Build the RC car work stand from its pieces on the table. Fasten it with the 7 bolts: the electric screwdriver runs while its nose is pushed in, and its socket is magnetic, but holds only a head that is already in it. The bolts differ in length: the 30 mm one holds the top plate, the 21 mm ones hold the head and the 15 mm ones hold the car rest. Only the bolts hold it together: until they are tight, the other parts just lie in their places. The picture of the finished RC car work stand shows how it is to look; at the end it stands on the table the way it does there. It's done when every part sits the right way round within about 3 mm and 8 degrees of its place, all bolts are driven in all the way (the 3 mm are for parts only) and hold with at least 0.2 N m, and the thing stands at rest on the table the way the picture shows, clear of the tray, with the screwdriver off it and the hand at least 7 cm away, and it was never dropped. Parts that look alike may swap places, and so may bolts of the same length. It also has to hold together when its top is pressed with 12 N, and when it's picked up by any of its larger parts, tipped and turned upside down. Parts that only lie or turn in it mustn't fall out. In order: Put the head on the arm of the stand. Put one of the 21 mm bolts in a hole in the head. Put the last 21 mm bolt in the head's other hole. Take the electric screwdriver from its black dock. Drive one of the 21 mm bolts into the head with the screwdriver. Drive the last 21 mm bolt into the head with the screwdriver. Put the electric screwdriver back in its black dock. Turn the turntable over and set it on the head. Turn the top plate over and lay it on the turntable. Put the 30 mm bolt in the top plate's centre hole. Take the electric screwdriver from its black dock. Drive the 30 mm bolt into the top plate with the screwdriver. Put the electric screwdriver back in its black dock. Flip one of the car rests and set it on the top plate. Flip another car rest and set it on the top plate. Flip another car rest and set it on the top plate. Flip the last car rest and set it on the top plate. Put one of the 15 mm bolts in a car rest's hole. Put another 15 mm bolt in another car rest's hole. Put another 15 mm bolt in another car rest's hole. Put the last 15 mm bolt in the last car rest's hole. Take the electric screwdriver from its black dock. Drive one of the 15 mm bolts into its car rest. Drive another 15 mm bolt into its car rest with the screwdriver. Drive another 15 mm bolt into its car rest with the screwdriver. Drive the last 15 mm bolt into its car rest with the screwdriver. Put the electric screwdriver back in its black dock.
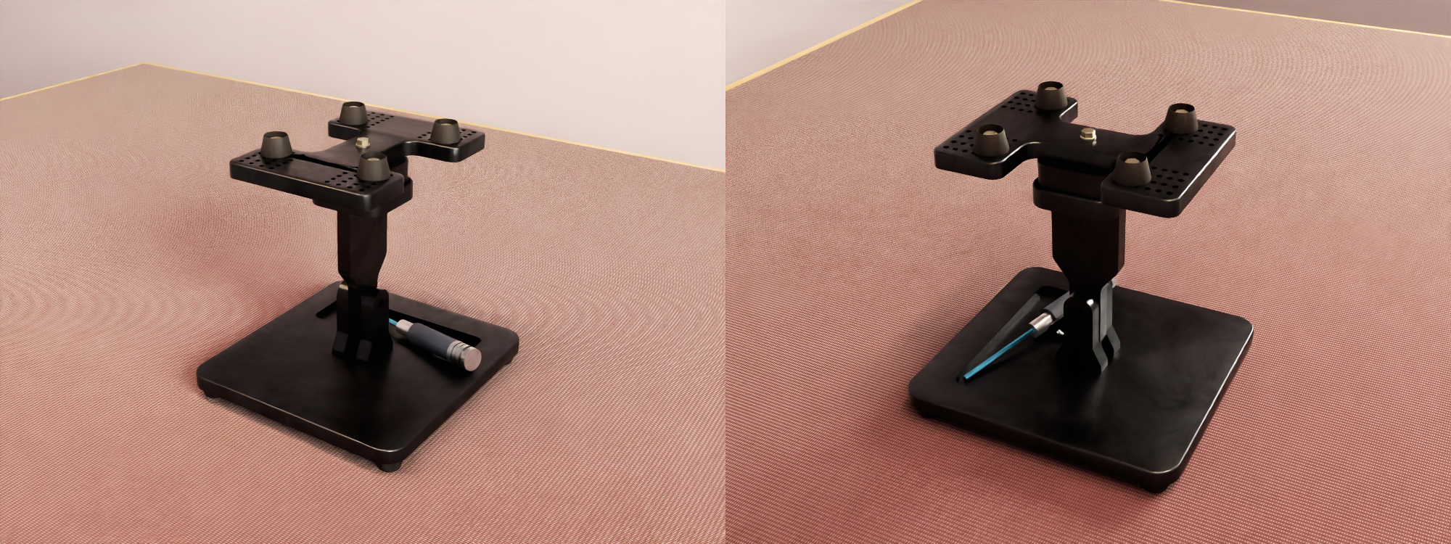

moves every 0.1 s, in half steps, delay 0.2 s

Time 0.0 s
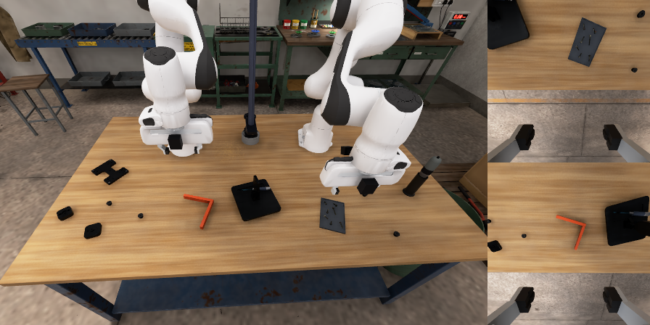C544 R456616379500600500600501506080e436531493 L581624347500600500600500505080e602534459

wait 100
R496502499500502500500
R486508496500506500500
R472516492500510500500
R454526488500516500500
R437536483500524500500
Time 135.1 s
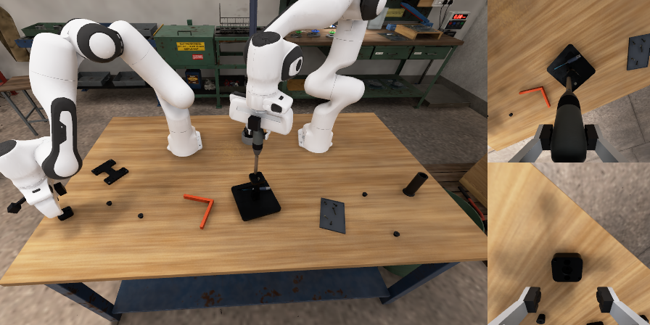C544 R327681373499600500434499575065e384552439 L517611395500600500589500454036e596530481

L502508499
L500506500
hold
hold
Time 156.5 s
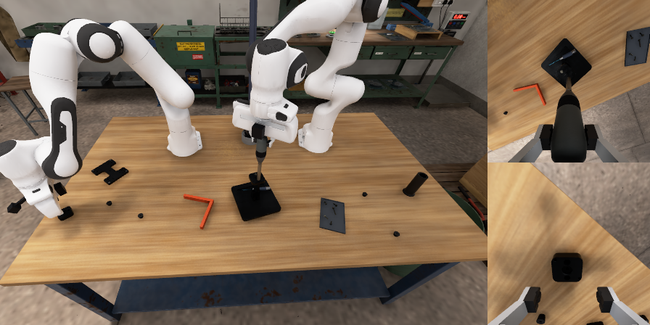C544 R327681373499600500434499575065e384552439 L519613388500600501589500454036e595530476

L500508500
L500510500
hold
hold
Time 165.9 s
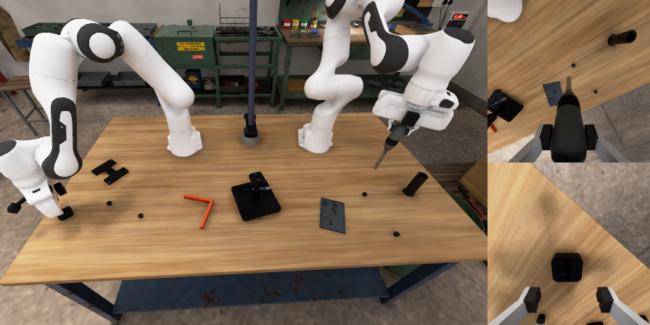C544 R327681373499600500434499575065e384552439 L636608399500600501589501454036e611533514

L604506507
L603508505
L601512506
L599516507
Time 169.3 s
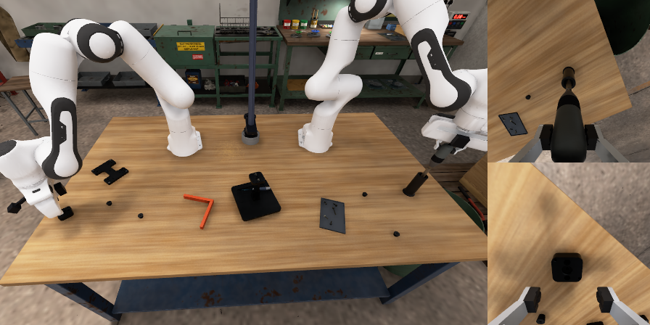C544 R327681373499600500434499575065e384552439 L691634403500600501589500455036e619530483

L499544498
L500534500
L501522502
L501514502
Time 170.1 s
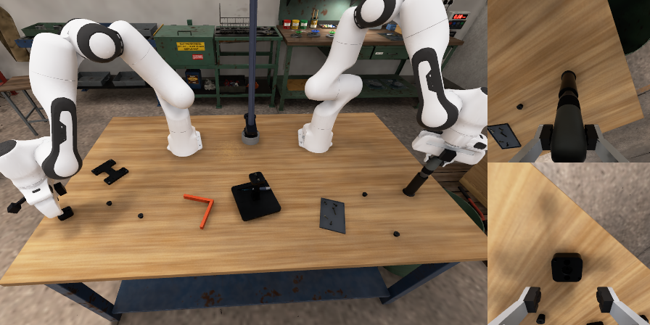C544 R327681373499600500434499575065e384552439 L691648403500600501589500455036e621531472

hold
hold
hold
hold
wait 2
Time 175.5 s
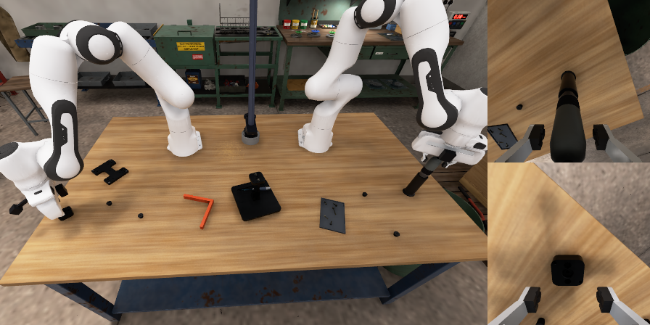C544 R327684373499600500434500575065e383554437 L691649403501600501589500455056e621532471

R500524500
R500514500
R500506500
hold
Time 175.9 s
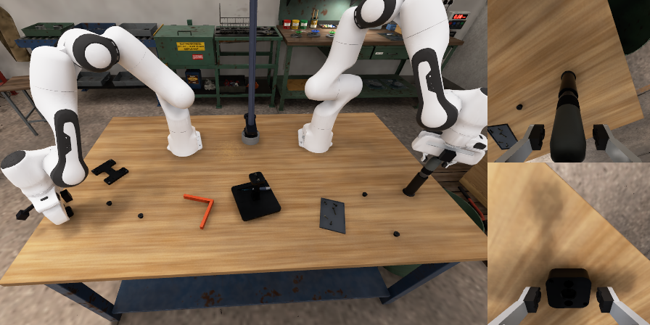C544 R328691373499600500434499575065e380558435 L691649403501600501589500455056e621532471

R500500500500500500495
hold
R500500500500500500495
hold
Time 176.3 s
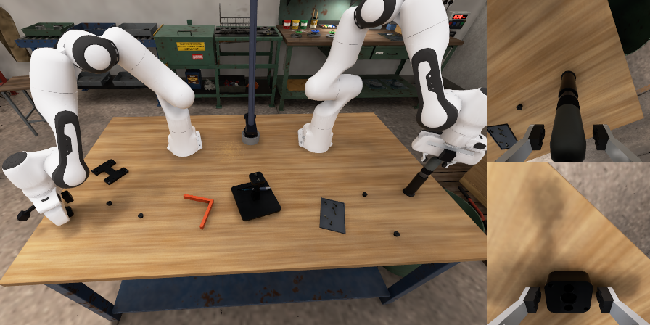C544 R328692373499600500434500575061e380559434 L691649403501600501589500455056e621532471

R500500500500500500495
hold
R500500500500500500495
hold
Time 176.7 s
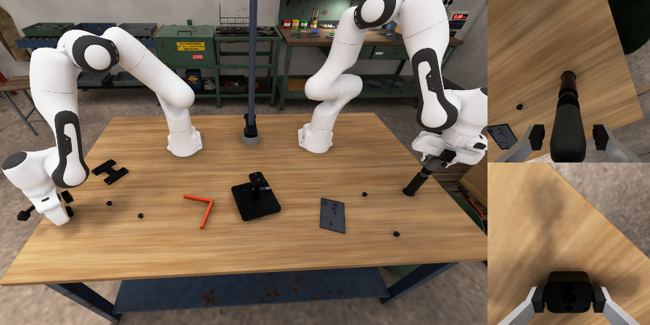C544 R328692373499600500434500575051e380559434 L691649403501600501589500455056e621532471

R500500500500500500495
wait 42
R504492501499502498500
R511482501501504497500
R523466501501514496500
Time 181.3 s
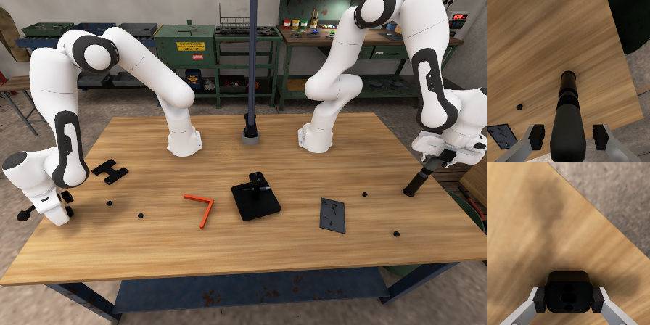C544 R328692373499600500434500575048e380559434 L691649403501600501589500455056e621532471

R540452501501524491500
R559440501503536484500
R574436500506546479500
R587438500509552478500 L500494500
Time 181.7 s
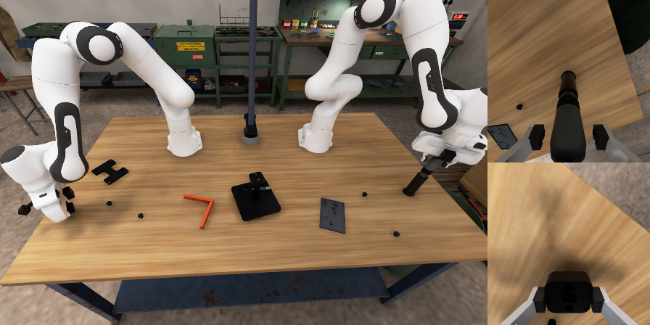C544 R333686373503600500442502582048e384554437 L691648403501600501589500455056e621532471

R593442500511554477500 L500486500
R597448499513552477500 L497470499
R595450500515552476500 L491456499501500502500
R597452499519552475500 L477444495500498506500
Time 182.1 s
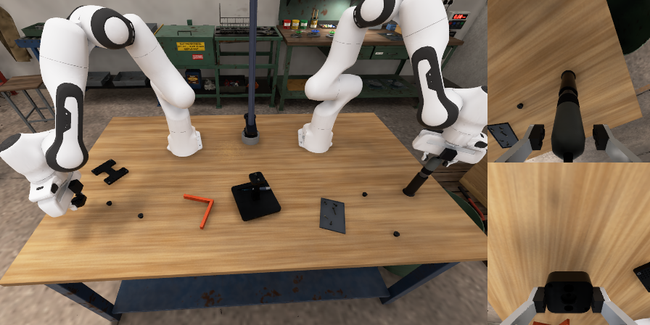C544 R350673373517599501476503597048e394544443 L691647403501600501589500455056e621531473

R599452498519552475500 L460442493500496513504
R599454500521552476500 L437446488500494519500
R599454500524550477500 L418456483500492525500
R600454502526548477500 L403464480501492529500
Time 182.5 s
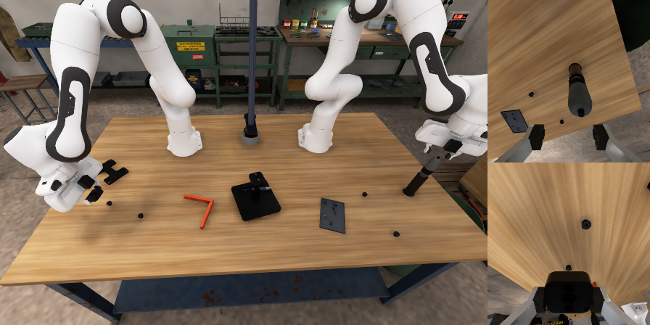C544 R372662373536593502520490598048e403538448 L685635402495600500590505457056e619530482

R599454500528548476500 L396470480502492531500
R599456500530548477500 L394476481502490531500
R599456498532546477500 L395478483500490532500
R601456500534544476500 L395480483501492534500e504502520
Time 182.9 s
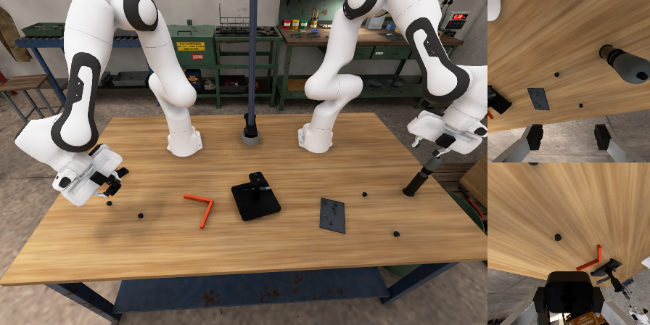C544 R393653374551586503550468580048e411534453 L665628398475597500590523463060e618529490

R601458500535542478500 L396480480503492533500
R603458499537540477500 L396482480503492533500
R601458500539540476500 L394480481503492533504
R599460500541538478500 L395482483505492532500
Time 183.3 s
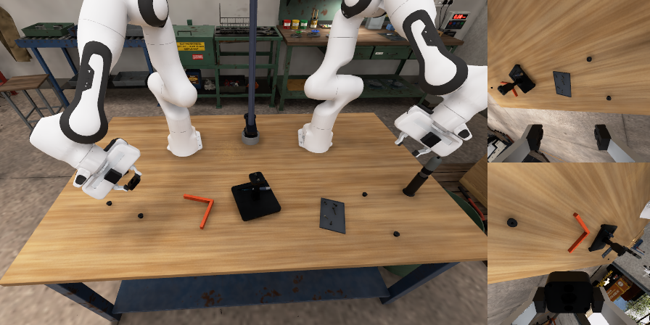C544 R414644374565576504565442550048e418532458 L644624394455589499585543469060e618530494

R600460502543536477500 L395482483505492532500
R602460502543536477500 L395482483505492532500
R601460500545534478500 L394482481505492532500
R604460501545532478500 L394482481505492532500
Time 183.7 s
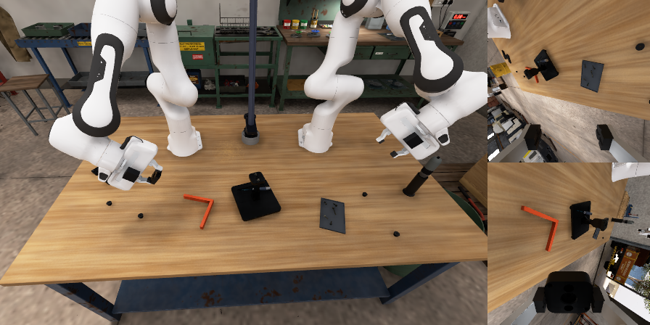C544 R435636374577564505563423510048e423530462 L622620391436577498575561475064e618530495

R604462501547530478500 L394482481505492532500
R602462502547528478500 L395484483505494532500
R602464502549524477500 L395486483507494534500
R604462501552522478500 L397486482507494534500
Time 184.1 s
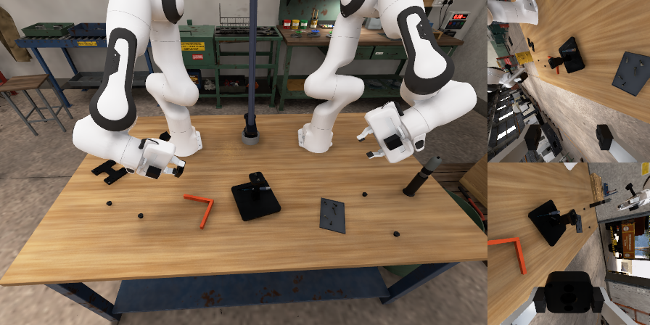C544 R456628374586550505549419469048e428530465 L600616387421561497561577482064e618530494

R604462501552522478500 L397484482506494532500
R602462502552520478500 L397484482506494532500
R600464502554518478500 L397486482506494532500
R602466502554514480500 L396488480507496534500
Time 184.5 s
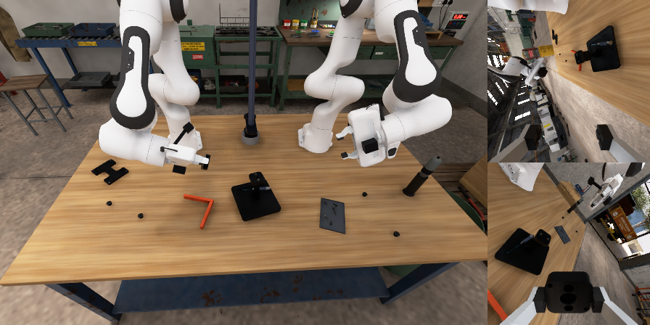C544 R478621375594534506529432433048e431530466 L578612383409542497542590488064e617529489

R602466504554512480500 L396488480507496534500
R604466503556510479500 L396488480508496531500
R604466501556508477500 L397488482508496531500
R596470502550506479500 L404490484508496529500
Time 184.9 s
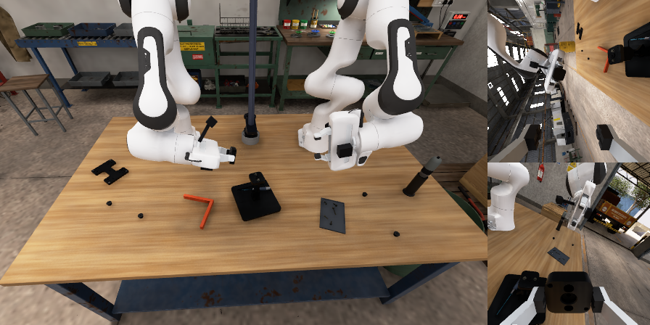C544 R499613375598519506513461409048e433530465 L557609379402521496521598494064e612529480

R585474501543506483500 L416492488506496525500
R564482502532504487500 L438494491504498518500
R542490501518502492500 L458498495502498512500
R523494499509500497500 L480500496
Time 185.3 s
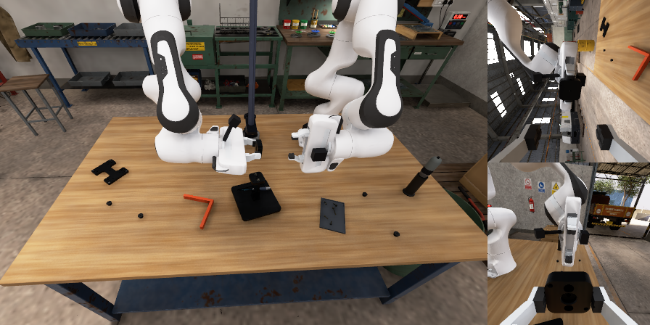C544 R518608375600504506506494400048e434531461 L538607376400502495502600499064e606530472

R510498499504500499500 L491502499
hold
hold
hold
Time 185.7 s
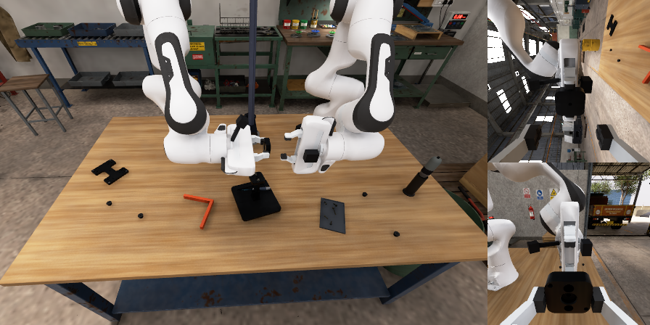C544 R522607375600501505505500400048e435531459 L534606376400499495499600500064e604531469

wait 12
L496500499
L487500500
L475502500
L466502501
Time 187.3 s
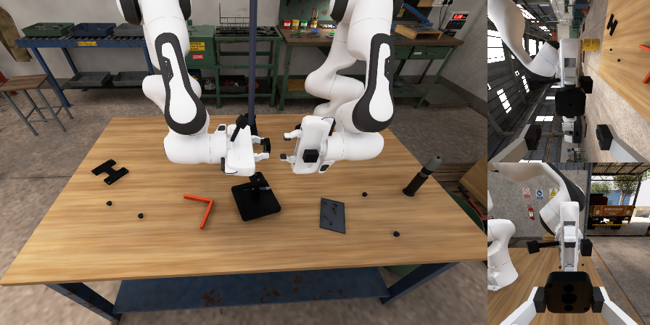C544 R522607375600501505505500400048e435531459 L533606375400499494499600500064e603531469

L462502500
L462500500
L466500499
L474500498
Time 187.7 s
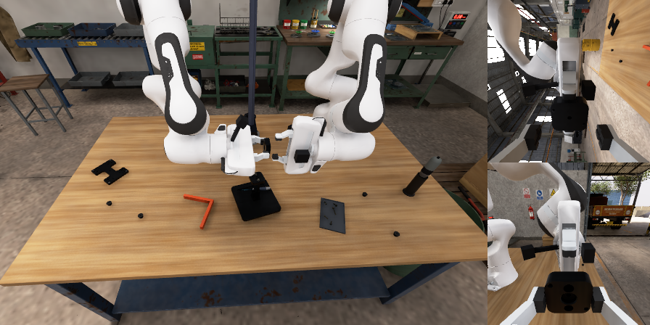C544 R522607375600501505505500400048e435531459 L526607375400499495499600500064e601531468

L485500499
L490500501
hold
hold
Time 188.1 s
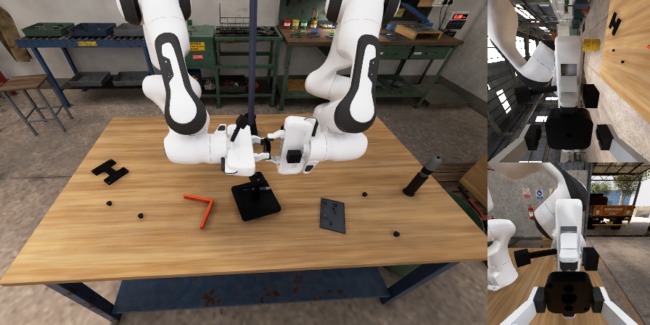C544 R522607375600501505505500400048e435531459 L521607375400499495499600500064e599531467

L500500500500500500495
hold
L500500500500500500495
hold
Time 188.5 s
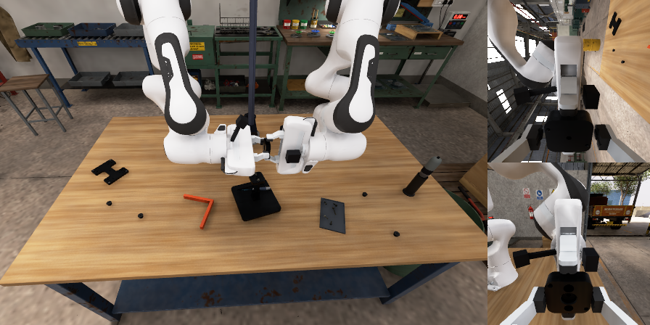C544 R522607375600501505505500400048e435531459 L520607375400499495499600500060e599531467

L502500499500500500495
hold
L500500500500500500495
hold
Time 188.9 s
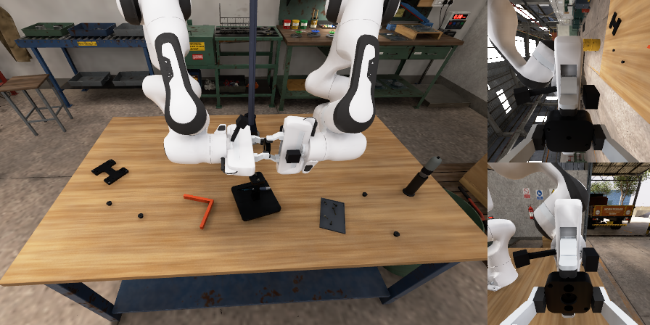C544 R522607375600501505505500400048e435531459 L521607375400499495499600500050e599531467

L498498501500500500495
hold
hold
R500500500 L500500500
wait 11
R500500500500500500514
R500500500500500500513
hold
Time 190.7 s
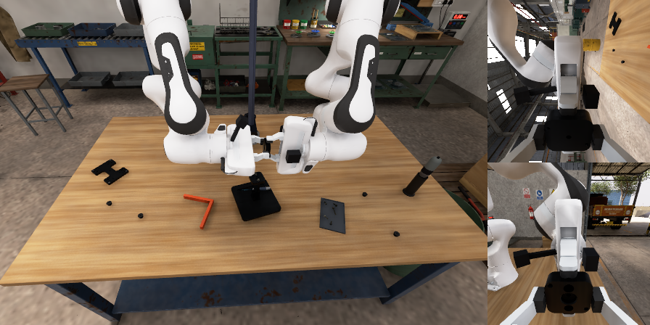C544 R522607375600501505505500400048e435531459 L521607375400499495499600500048e599531467

hold
hold
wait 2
R496500499
R489500499
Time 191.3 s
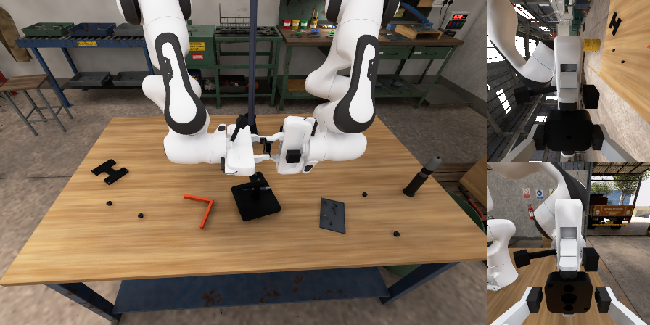C544 R522607375600501505505500400061e435531459 L521607375400499495499600500048e599531467

R478500499 L504500501
R470500499 L509500501
R463500498 L519500500
R463500498 L530500501
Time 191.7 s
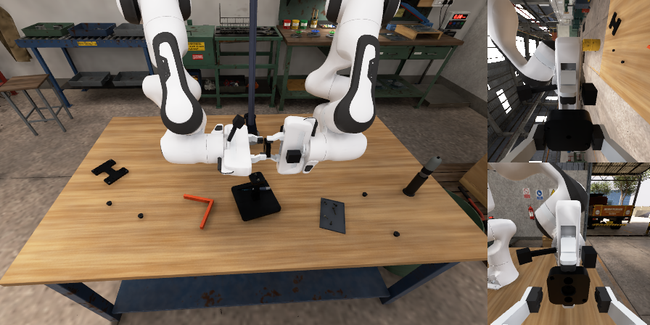C544 R519607375600501505505500400061e435531460 L521607375400499495499600500048e599531467

R472500497 L530500502
R481500500 L522500503
R491500499 L513500500
hold
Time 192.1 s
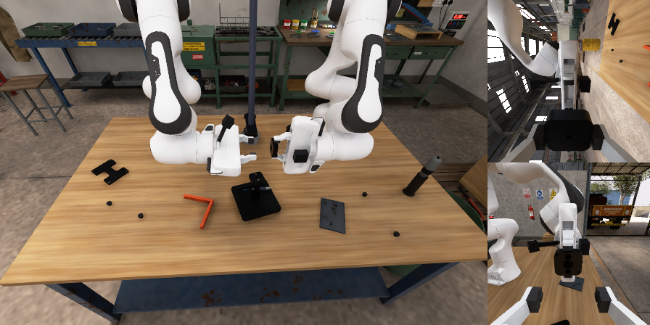C544 R512607375600501505505500400061e434531461 L526607376400499494499600500048e601531468

hold
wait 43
R498500501
R490502501 L503502501497500497500
R479504501499500503500 L504508505492500490500
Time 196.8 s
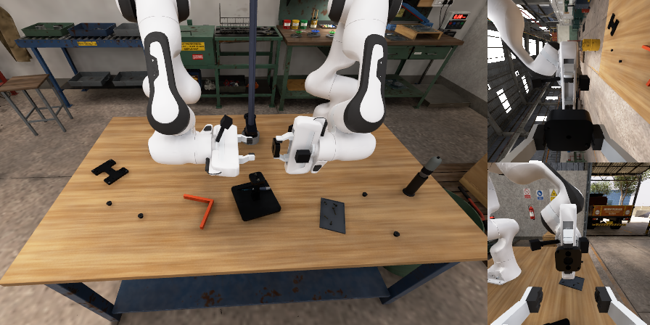C544 R512607375600501505505500400061e433531461 L528607376400499495499600500048e602531468

R460510501496500508500 L506516511485502480500
R442514503491500511500 L503524516479504469500
R423522505489498516500 L496532520471506457500
R410526507486498522500 L489540525463510447500
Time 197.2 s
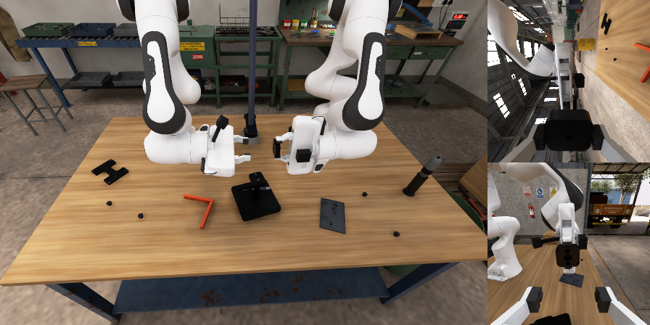C544 R507608375600503505505499400061e433530462 L528609377400505495506600494048e602531470

R403530507485498524500 L485542524459514442500
R402532510484496527500e503498522 L482542523461518439500
R405536511484494527500 L482542521463522441500
R407538512484494527503 L480542522464526443500
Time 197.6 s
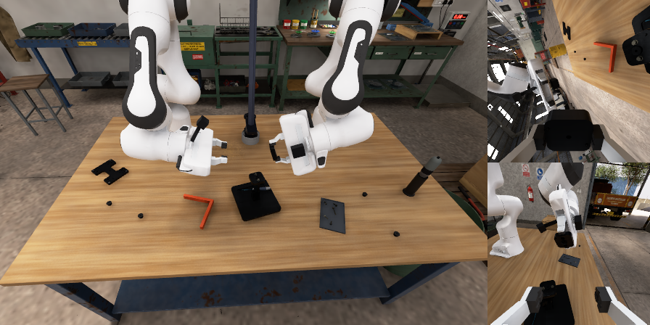C544 R489613376598517505507490401061e432529468 L527617381408538497538587468048e604529476

R407538512486494526500 L479542520468532441500
R405538513486494526500 L479542518471534440500
R404540515486494528496 L480542517474538441500
R406540517484492529500 L481544519479540444500
